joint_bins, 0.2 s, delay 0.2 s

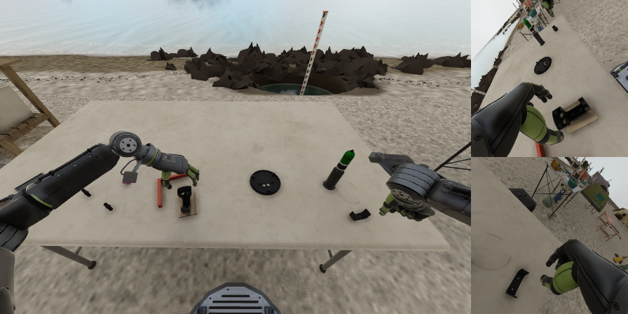R joints 27 85 -41 122 46 -98 116, 350 -480 94, -1 0 -100, 18 -98 0, 9, tips 15 29 124, 16 64 125, 6 43 74, -10 40 66, -22 39 59. L joints 53 54 -55 102 93 -68 -39, 452 189 97, 0 0 -100, -24 97 0, 72, tips 15 -3 125, 24 -90 126, 6 -90 125, -10 -40 66, -21 -39 59. Torso joints 371. Base. Head 0 45. Camera 103 -1 582, 71 0 -71, 0 -100 0

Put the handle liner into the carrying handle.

127 128 128 128 128 128 129 26 128 128 128 128 128 128 128 128 128 128 128 128 128 128 128 128 128 128 128 128 128 128 190 128 128 128 128 128 128 128 128 128 128 128 128 128 128 128 128 128 128 128 128 128
